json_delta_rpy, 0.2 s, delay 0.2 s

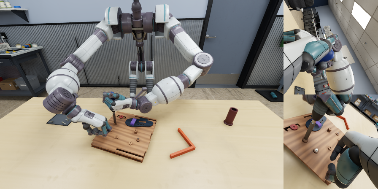R 818 -134 52, 0 -1 -100, -1 100 -1, 1, tips 24 42 133, 27 74 135, 9 54 93. L 689 -139 223, -23 -88 42, -97 26 0, 0, tips 86 -117 98, 31 -43 89, 7 -42 74. Base. Camera 1233 127 550, -85 -9 -52, -8 100 -3

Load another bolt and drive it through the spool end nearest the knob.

{"left": {"position": {"x": -2.0, "y": -4.6, "z": -1.7}, "rotation": {"roll": 1.2, "pitch": -0.6, "yaw": 0.0}}}
